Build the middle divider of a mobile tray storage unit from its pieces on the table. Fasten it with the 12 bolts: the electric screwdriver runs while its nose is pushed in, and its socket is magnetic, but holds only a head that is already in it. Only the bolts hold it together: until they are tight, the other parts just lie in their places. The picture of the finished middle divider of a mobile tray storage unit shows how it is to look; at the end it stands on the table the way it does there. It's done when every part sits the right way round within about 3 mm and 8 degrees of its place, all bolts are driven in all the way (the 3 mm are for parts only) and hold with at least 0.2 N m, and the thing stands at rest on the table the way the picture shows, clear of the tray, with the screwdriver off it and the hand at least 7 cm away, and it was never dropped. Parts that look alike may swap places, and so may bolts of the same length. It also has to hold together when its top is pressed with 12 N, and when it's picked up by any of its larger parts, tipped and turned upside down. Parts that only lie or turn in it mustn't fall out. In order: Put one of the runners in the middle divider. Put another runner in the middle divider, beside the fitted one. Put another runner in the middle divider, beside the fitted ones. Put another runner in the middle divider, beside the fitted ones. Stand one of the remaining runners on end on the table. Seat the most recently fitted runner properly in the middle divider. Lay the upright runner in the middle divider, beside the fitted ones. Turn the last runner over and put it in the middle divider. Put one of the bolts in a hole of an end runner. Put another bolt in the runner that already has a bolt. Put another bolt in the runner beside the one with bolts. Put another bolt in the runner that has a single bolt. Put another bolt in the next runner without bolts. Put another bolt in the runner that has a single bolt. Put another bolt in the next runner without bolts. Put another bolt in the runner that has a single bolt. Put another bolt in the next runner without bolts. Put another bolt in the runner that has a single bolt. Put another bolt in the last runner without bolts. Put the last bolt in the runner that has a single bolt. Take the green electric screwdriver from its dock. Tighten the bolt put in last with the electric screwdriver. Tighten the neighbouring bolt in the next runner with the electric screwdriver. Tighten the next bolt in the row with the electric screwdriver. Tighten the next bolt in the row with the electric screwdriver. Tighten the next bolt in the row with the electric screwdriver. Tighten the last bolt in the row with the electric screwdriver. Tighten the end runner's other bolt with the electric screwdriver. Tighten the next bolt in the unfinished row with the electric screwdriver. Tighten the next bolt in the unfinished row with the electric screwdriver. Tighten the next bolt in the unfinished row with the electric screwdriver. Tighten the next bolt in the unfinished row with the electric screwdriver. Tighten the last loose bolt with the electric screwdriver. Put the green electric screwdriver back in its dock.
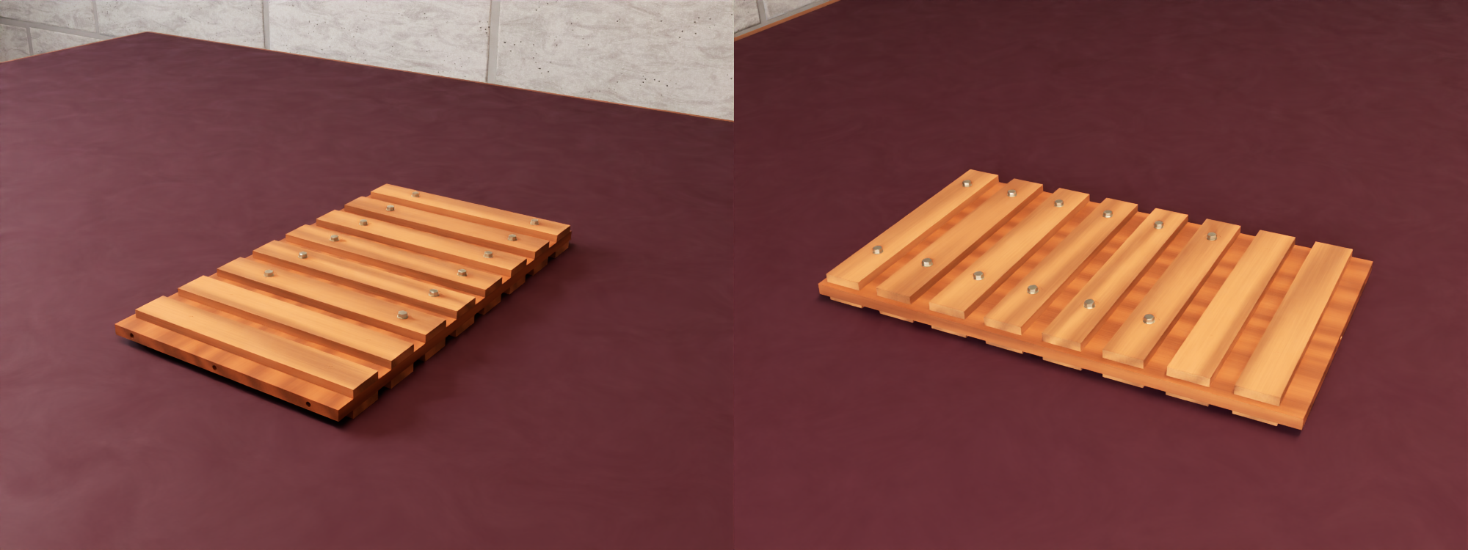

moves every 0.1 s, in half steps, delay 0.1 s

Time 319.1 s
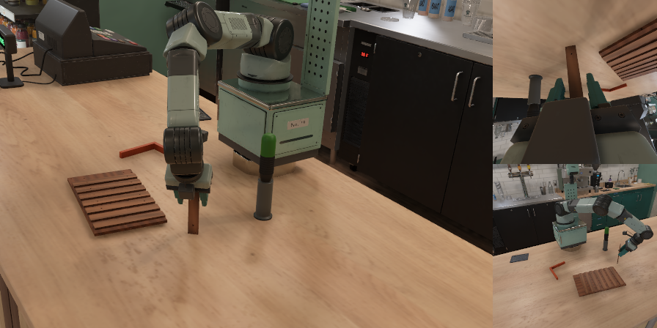C524 R480661552504584555400500508044e476571587

R500476504460500503500
R498482504460500503500e471424558
R499488503460500503500
R499494503460500503500
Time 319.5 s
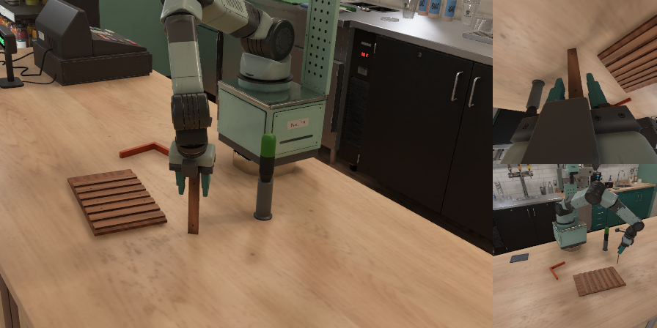C524 R480657553502596529400500508044e470553598

R501498502462500502500
R500500500462500502500
R500498500461500504500
R501498502461500504500
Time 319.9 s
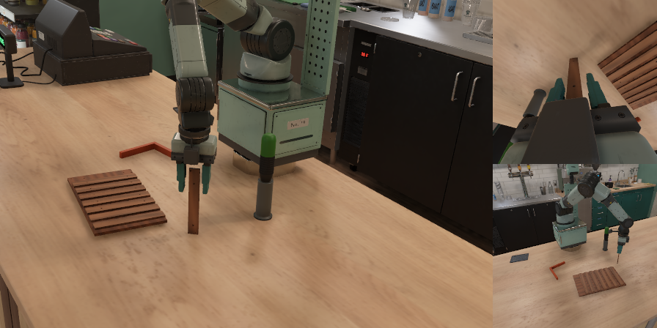C524 R480656553500600502400500508044e468542608

R499498503460500503500
R498498501462500502500
R498498501469500502500
R503498501479500500500e563472482
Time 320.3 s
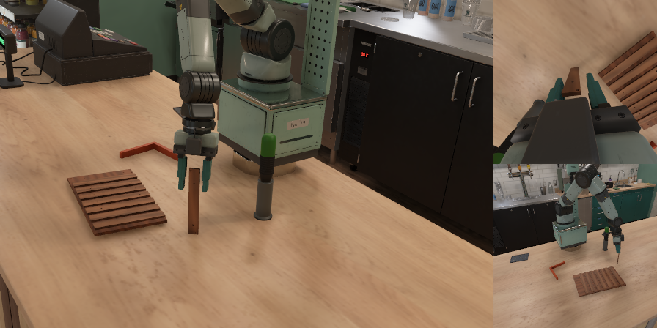C524 R480656554498597475400500508044e475531612

R505506504488500500500
R502502503488500500500e611486452
R501498502487500501500
R499492498485500502500
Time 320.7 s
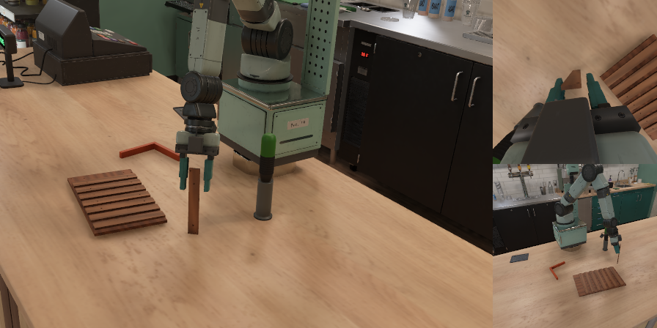C524 R481656554498594465400501508044e491527605

R498502504479502503500
R500506504469500502500
R499508505461500504500
R498510508461500504500
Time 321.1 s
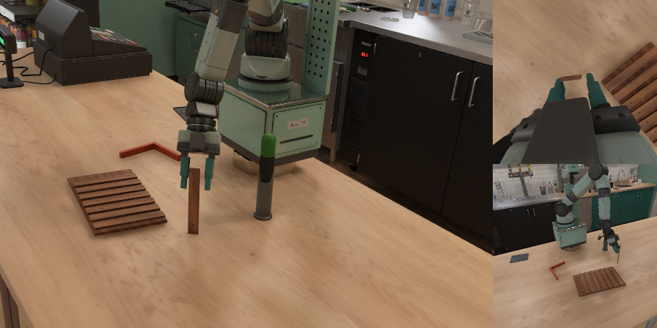C524 R481657555497586449400501508044e508529598

R501512509459500505500
R501512509461500504500e492568454
R501512509461500504500
R502512511460500503500
